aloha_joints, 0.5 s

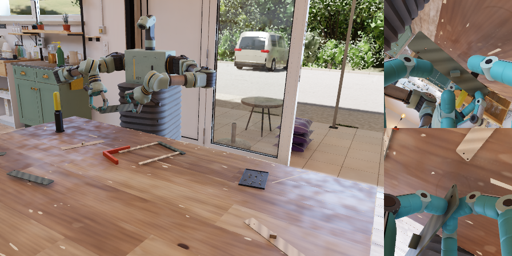R joints 77 32 -70 111 -133 98 -15, 506 -42 144, 21 37 -91, -45 -79 -42, 1, tips 0 -9 131, 6 6 130, -6 6 130. L joints 85 44 -86 93 -70 89 58, 441 96 175, -39 -68 -62, 57 35 -74, 41, tips 0 33 141, 23 -13 135, -23 -13 135. Torso joints 283. Base. Camera 1852 850 536, -91 -28 -29, -30 95 3
[1.478, 0.763, -1.499, 1.624, -1.228, 1.560, 1.008, 0.29, 0.000, 0.033, 0.141, 0.023, -0.013, 0.135, -0.023, -0.013, 0.135, 1.348, 0.551, -1.218, 1.933, -2.313, 1.715, -0.257, 0.01, 0.000, -0.009, 0.131, 0.006, 0.006, 0.130, -0.006, 0.006, 0.130, 0.283, 0.000, 0.000, 0.000]

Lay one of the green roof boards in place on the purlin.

[1.401, 0.652, -1.493, 1.465, -1.044, 1.528, 1.425, 0.17, 0.000, 0.022, 0.133, 0.016, -0.010, 0.132, -0.016, -0.010, 0.132, 1.347, 0.552, -1.217, 1.936, -2.315, 1.714, -0.254, 0.00, 0.000, -0.003, 0.127, 0.002, 0.001, 0.125, 0.000, 0.001, 0.126, 0.283, 0.000, 0.000, 0.000]
